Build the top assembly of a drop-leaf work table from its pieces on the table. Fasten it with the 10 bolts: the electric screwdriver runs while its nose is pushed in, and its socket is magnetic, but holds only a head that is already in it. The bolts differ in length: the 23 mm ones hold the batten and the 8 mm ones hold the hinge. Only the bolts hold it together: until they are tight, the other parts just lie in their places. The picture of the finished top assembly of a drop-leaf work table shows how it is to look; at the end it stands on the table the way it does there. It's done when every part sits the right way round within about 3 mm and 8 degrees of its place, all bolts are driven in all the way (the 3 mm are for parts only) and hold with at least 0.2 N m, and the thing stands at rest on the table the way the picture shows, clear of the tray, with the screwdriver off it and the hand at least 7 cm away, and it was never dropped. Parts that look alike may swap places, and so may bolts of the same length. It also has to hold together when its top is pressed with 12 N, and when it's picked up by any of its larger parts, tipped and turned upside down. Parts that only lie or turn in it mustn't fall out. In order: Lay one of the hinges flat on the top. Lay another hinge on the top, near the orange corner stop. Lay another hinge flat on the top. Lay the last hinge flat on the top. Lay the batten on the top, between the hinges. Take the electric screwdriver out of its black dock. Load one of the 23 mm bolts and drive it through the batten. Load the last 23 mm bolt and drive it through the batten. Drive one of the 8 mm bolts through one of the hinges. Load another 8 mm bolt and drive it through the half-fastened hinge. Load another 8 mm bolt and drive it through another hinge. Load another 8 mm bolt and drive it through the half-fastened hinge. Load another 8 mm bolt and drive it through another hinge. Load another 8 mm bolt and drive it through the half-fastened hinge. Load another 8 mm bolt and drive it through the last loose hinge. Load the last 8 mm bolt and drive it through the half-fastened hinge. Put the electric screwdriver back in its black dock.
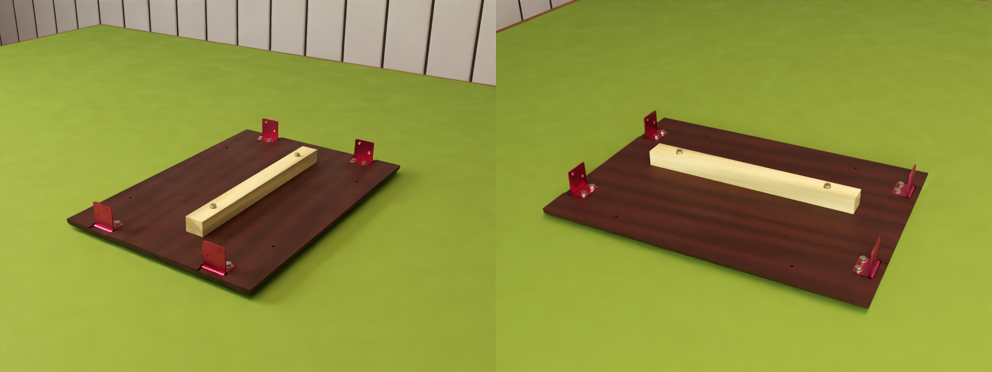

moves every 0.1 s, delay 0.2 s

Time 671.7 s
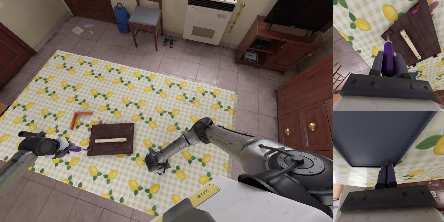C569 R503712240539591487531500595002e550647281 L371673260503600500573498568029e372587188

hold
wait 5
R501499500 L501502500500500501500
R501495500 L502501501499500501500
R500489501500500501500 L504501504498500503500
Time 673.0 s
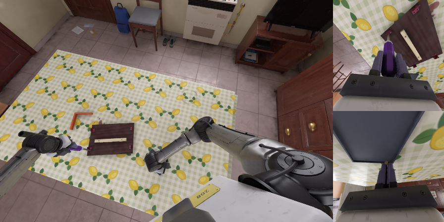C569 R503708241537592487531501595002e551647283 L372673261498600496573504568029e373587191

R471491523507505519500 L515505514491500510500
R467492527508506522500 L515506514491500510500
R466493529509507523500 L514506513491500510500
R465493530510507523500 L512502510493500508500
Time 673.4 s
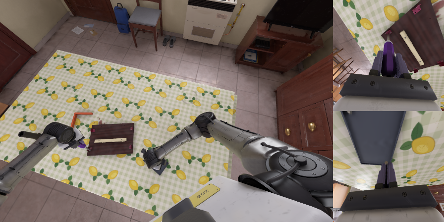C569 R495702248517598492537501593002e552644288 L379674267483597482571524566029e376589205

R464492530510507523500e505495508 L508496506495500506500
R464491530511506524500 L506488504497501503500
R464491531512506523500 L507482505500502500500e498489503
R466491531512507522500 L513476505502504497500
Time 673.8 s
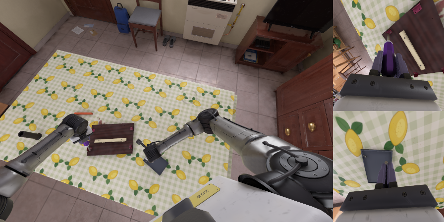C569 R481700260483598506546502589002e555641292 L384675271471591471566540563029e380592216

R466491530513507522500 L521474505503507495500
R465491531513507521500e495503495 L530473507505510493500
R465492531513506519500 L536474508506513491500
R468492529511505516500 L539473510506514490500
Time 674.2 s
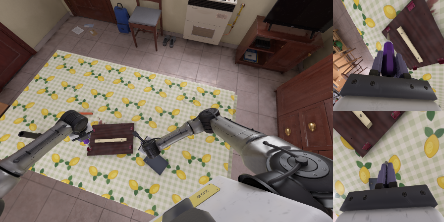C569 R466696273453584527554503584002e556642291 L390665273473593476572537559029e379587216

R473492524508504511500e488499497 L541474510506514489500e499490503
R481494518504502506500 L542473511505513489500
R487496513502501503500 L542472511505513489500
R494498506 L543474510504513489500
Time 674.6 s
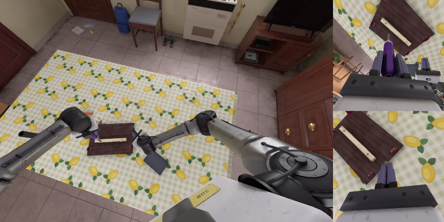C569 R453693285438566543559503580002e551642290 L407654278483598489587520546029e378583215

L542478508503512490500
L539485506502509493500e506497514
L534491504502506495500
L525497502
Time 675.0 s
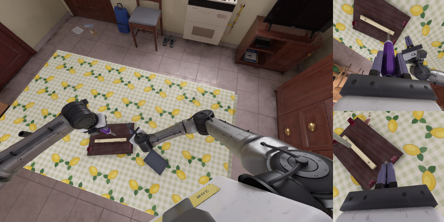C569 R449692288437563545560503580002e549642290 L425643282498600497596503528029e379581219

L516500500
L508500500
hold
L500499500
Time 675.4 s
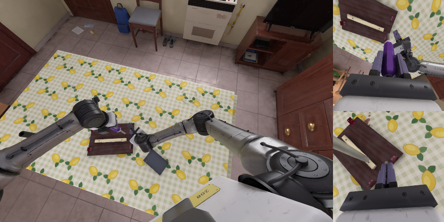C569 R447692289437564544559503580002e546640291 L435641283502600499597498524029e380580224

hold
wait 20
L500499501500501500500
L501499502500504500500
R499501500 L502500504500509500500
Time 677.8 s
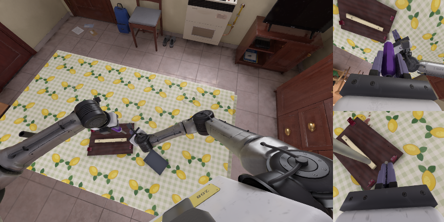C569 R447692289437564544559503580002e546640291 L435641283502600499597498524029e380581225

L503501508500516500500
L503501510500520500500
L503500511500521500500e504496510
L503500510500520500500
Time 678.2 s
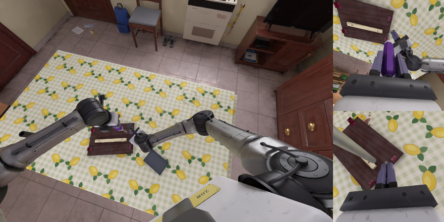C569 R447692289437564544559503580002e546641291 L436641286502600499600498506029e381581226

R500499501 L501500507500514500500
L500500504500508500500
hold
L500499500500501500500
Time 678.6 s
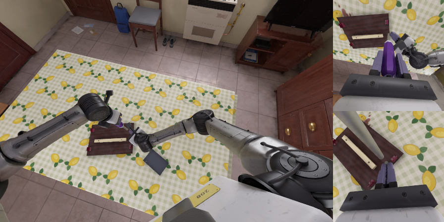C569 R449692288437564545560503580002e549641290 L439642289501600498598498480029e385580230

L500499500
hold
hold
hold
hold
hold
hold
R500500500
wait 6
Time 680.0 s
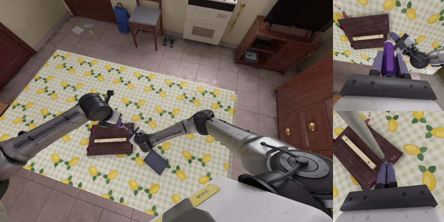C569 R449692288437564545560503580002e549642290 L439642289501600498598498478029e385580230

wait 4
L502499500
L503500499
L505500499
L505500499
L505501499
L503502499
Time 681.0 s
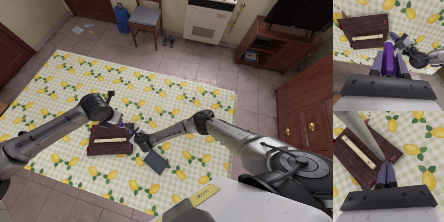C569 R449692288437564545560503580002e549642290 L440642289501600498598498478029e385580231

R500499500 L502501500
L501500500
L500500500
L500501500
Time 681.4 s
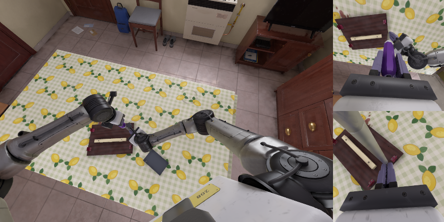C569 R449692288437564544560503580002e549641290 L442643289501600498598498478029e386581231

L500501500
L500501500
L499501500
L499501500
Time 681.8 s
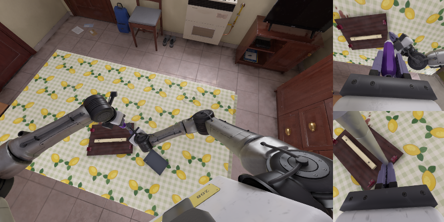C569 R449692288437564545560503580002e549641290 L442644289501600498598498478029e386581231

hold
L500501500
hold
hold
hold
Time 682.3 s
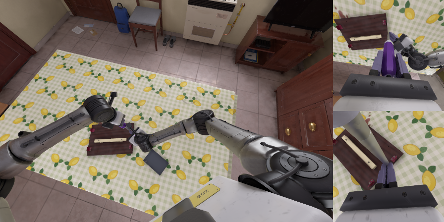C569 R449692288437564544560503580002e549641290 L442644289502600498598498478029e386582231

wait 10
R500500500500500500514
R500500500500500500512
hold
hold
hold
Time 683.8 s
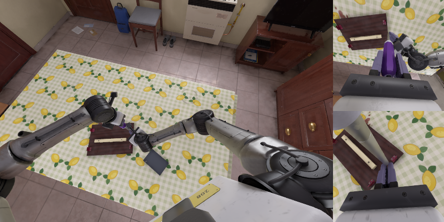C569 R449692288437564544560503580008e548641290 L442645289502600498598498478029e386582231

R503501498 L499498501
R506501496 L498497501
R510502493499502499500 L492497501
R514504489498504498500e507502495 L483498502
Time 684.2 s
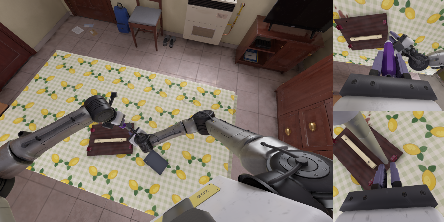C569 R450692288437564544560503580014e549642290 L442645289501600498598498478029e386582231

R515505485495508495500 L470501503
R514505482492512492500 L461503504
R512505481489516489500 L455506504
R510505481486520487500 L452507504e490497482
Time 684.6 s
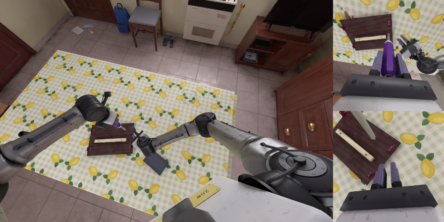C569 R456694282445570546567504574014e551644287 L432646290502600498598498478029e384581228

R510505480484521488500 L451507504
R510505478483521489500e488507479 L451505505
R511506477483521490500 L452506504
R510505478483521492500 L452507503
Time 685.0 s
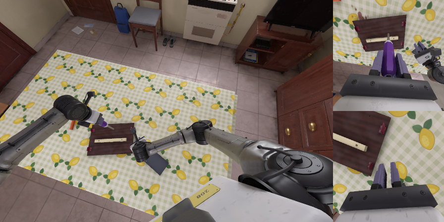C569 R461695272472587541586505550014e547648279 L411649292502600498598498478029e380580220

R509505477481521494500 L452507503
R508504477481521495500 L452507505
R507504478481521497500 L453509506
R507503478481521498500e505507481 L455511506e503503505
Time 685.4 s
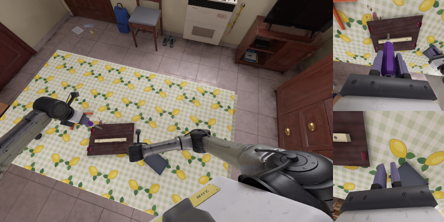C569 R464697261492598520598504519014e544651269 L390652293502600498598498478029e378582216

R507503477480521500500 L462513505
R506502478480520502503 L470513505
R506501478481520503500 L482513503
R505501479481521504505 L492512501
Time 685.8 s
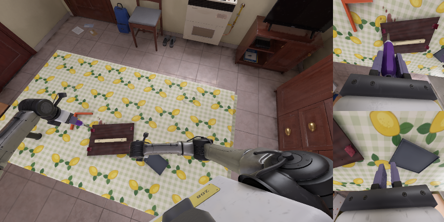C569 R467698251496600491599503486014e546655259 L371658295502600498598498478029e379584218

R504503481482521506500 L498507500
R502506483483520508503
R500510488485518507500
R500514493488515506500
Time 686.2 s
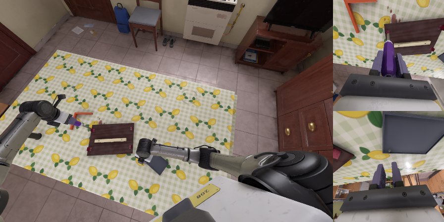C569 R469699242482593467589502455021e554658248 L368662295501600498598498478029e381587220

R499514497492510505500
R500511499496505503500
R499506500
R499503500500500501504
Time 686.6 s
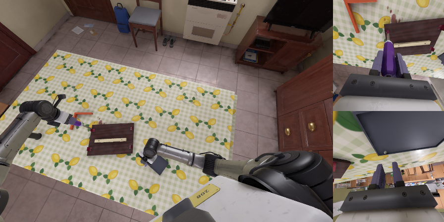C569 R469704239467584458579500438021e559660240 L368662295501600498598498478029e381587220

hold
R500500500500500500500
hold
hold
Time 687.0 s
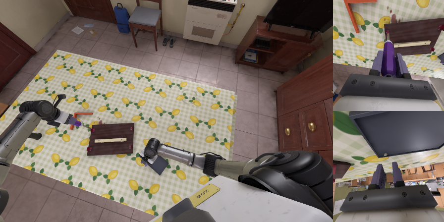C569 R468705239466584457578500438021e559660239 L368662296501600498598498478029e381587220

R500500500500500500497
hold
hold
R500500501500500500507
hold
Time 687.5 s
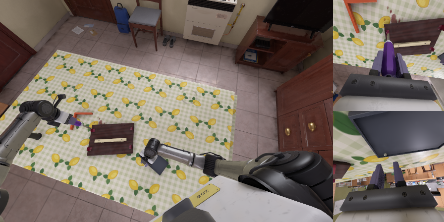C569 R469705239466584457578500438025e560660239 L368662296501600498598498478029e381587220

hold
hold
hold
hold
hold
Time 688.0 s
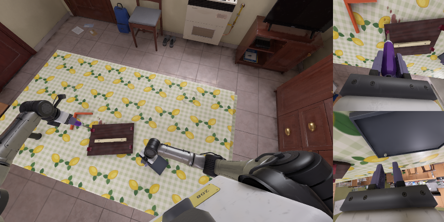C569 R469705239466584457578500438022e560660239 L368662296501600498598498478029e381587220

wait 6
L499502501
L499505501
L500510501
L500513501
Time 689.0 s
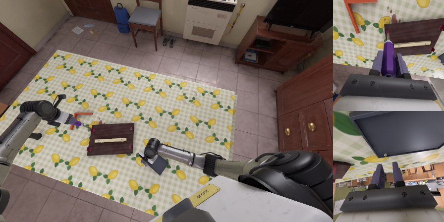C569 R469705239466584457578500438022e560660239 L367663296501600498598498478029e381587220

L500512500
L499509500
R499499500 L499506500
L500502501
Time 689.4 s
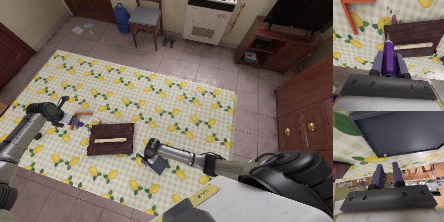C569 R469705239466584457578500438022e560660239 L368669296502600498598498478029e382590221

L500500501
L500500501
L500500500
L500500500
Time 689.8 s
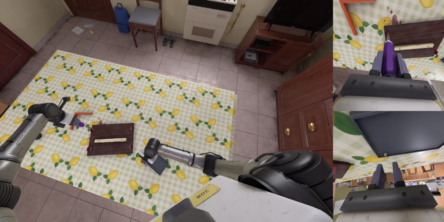C569 R469705239466584457578500438022e559660239 L368670296501600498598498478029e383591222

hold
L499501500
hold
L500501500
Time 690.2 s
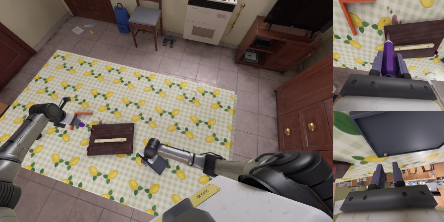C569 R469705239466584457578500438022e559660239 L368671296501600498598498478029e383592222

hold
L500501500
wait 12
L500500500
L500499500
L501497500
L501496500
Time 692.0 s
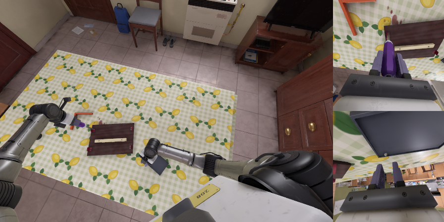C569 R468705239466584457578500438022e560660239 L367671296501600498598498478029e383592222

hold
hold
L500499501
L500500501
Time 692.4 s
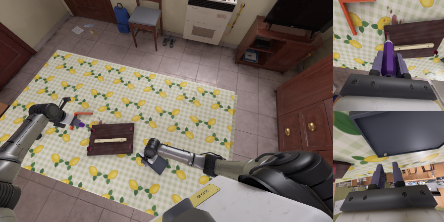C569 R468705239466584457578500438022e559660239 L368670296501600498598498478029e383592222

L500501501
hold
L500501500
L500501500
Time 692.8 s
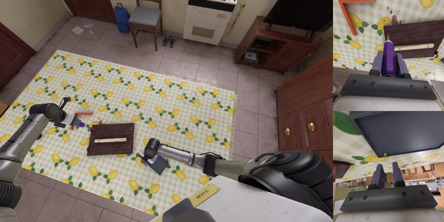C569 R469705239466584457578500438022e559660239 L368671296501600498598498478029e383592222

hold
L500500500
hold
hold
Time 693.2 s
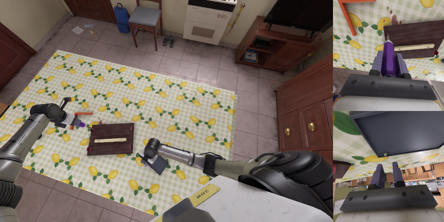C569 R469705239466584457578500438022e559660239 L368671296501600498598498478029e383592222

L499499500
hold
hold
hold
hold
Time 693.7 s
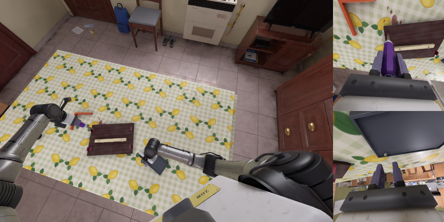C569 R469705239466584457578500438022e559660239 L368672296501600498598498478029e384592222

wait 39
R500500500500501500503
R499498500499502501500
R498496500497504503495
R498496500494507505500e507500496
R498498500493509506488
R498503501493509506500
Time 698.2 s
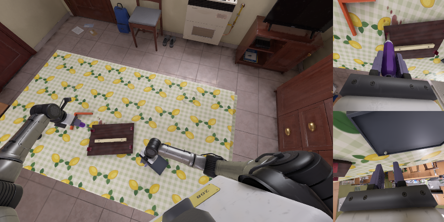C569 R468704239461581456575500434025e560660238 L368672296501600498598498478029e384592222

R498508500495507505491
R499511501497504503500
R500511501
R500508500
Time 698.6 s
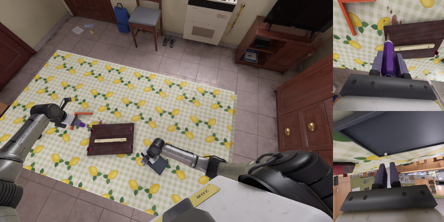C569 R467706239450574454567500426011e563660235 L368672296501600498598498478029e384592222

R500507499
R499506500
R499505501
hold
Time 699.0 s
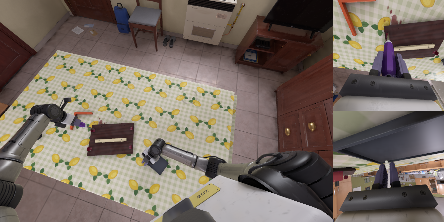C569 R468710239449573454567500426011e562660235 L368672296501600498598498478029e384592222

R500501500
R500501499500500500489
hold
R500500500
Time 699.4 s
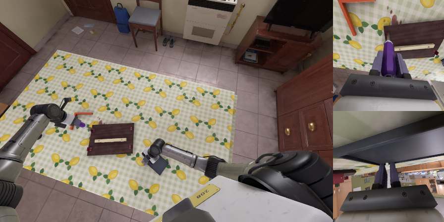C569 R467711240449573454567500426011e562660235 L368672296501600498598498478029e384592222

hold
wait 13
R499499500
R500497500
R501495501
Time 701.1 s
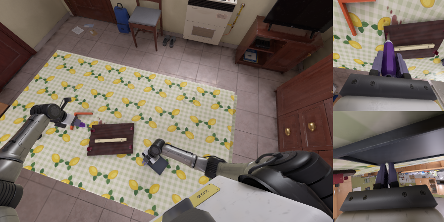C569 R467711239449573454567500426006e562660235 L368672296501600498598498478029e384592222

R503494503
R506494506
R510496508
R514498509
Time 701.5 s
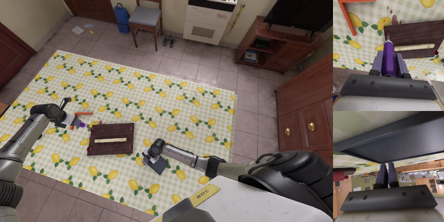C569 R468709240449573454567500426006e563660235 L368672296501600498598498478029e384592222

R514500509
R511503507
R507505505
R503506503
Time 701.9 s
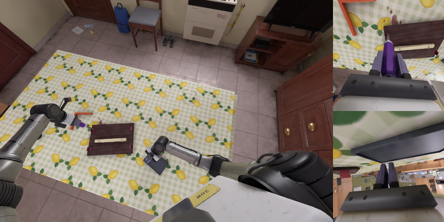C569 R473708243449573454567500425006e568660236 L368672296501600498598498478029e384592222

R501506501
R500504500
R499502500500500500514
R499501500500500500509
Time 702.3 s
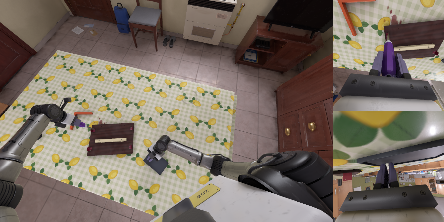C569 R476711245449573454567500426006e569660237 L368672296501600498598498478029e384592222

hold
hold
hold
hold
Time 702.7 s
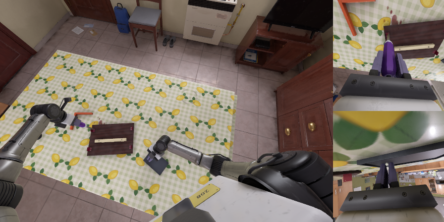C569 R475711245449573454567500426009e568660237 L368672296501600498598498478029e384592222

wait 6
R500499500
R501497500
R500493500
R498489499502500498500
R497485498504500496505
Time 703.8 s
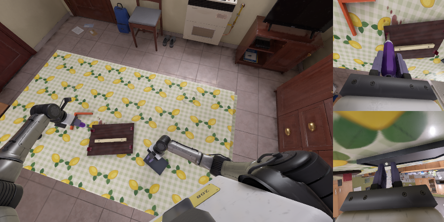C569 R476711245449573454567500426015e569660237 L368672296501600498598498478029e384592222

R496482497507500493500
R496484497510500489500
R495491497513500486500
R496498498515500485503
